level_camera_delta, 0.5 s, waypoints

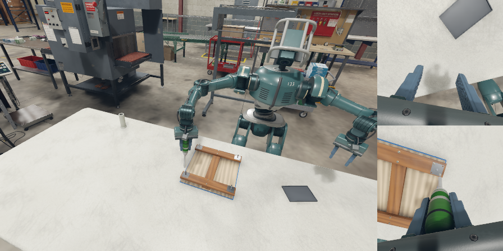R 9 622 706, 0 100 -1, -99 0 -17, 31. L 761 611 642, 0 100 0, -64 -1 77, 56. Base. Camera 1595, 2 56 82, 100 -4 0

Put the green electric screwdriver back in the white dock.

R441449664500500500469 L505493498500500500500 B500500500
